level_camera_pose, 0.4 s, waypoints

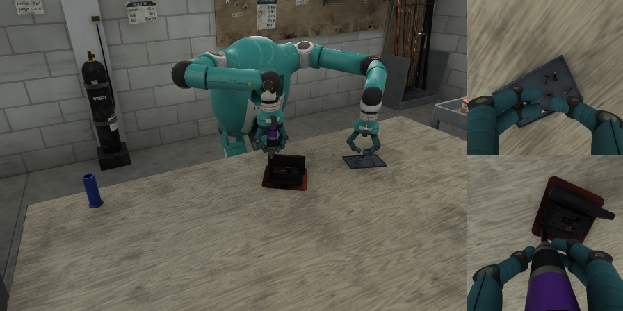R 115 511 1004, 4 100 1, 98 -4 21, 22, tips 0 -21 145, 12 17 145, -12 20 145. L 494 613 1137, -1 100 0, -89 0 46, 7, tips 0 13 129, 12 -11 131, -12 -11 130. Base. Camera 664, -1 47 88, 100 3 0
R529628501504600501598496521022t500500500i500500500m500500500 L623653534499600500411500546007t500500500i500500500m500500500 B500500500

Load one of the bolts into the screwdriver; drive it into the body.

R529629501504600501598496521007t500530486i500480492m500475488
